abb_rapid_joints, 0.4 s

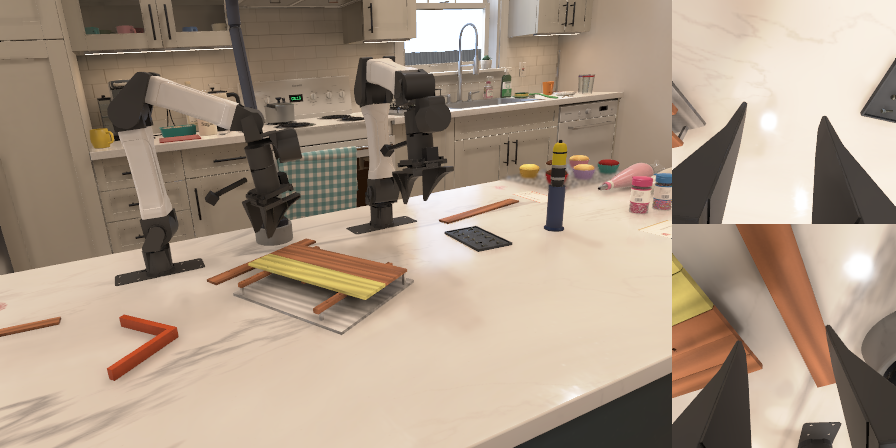R joints 71 -4 117 59 84 -33, 146 -67 80, -6 17 -98, -97 -25 1, 55. L joints 8 -9 110 70 90 4, 281 267 131, 16 -2 -99, 7 100 -1, 49. Camera 1168 -317 412, -88 38 -30, 41 91 -7
T_ROB_R: MoveAbsJ [71.0,-3.9,116.7,59.2,83.9,-32.9], vmax, fine, tool0;
T_ROB_R: g_MoveTo 55.2;
T_ROB_L: MoveAbsJ [8.0,-9.4,110.0,70.4,90.2,4.2], vmax, fine, tool0;
T_ROB_L: g_MoveTo 49.2;

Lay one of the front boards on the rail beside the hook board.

T_ROB_R: MoveAbsJ [73.1,-2.1,123.7,49.7,81.6,-39.8], vmax, fine, tool0;
T_ROB_L: MoveAbsJ [-8.8,-15.7,114.5,71.2,90.3,2.0], vmax, fine, tool0;
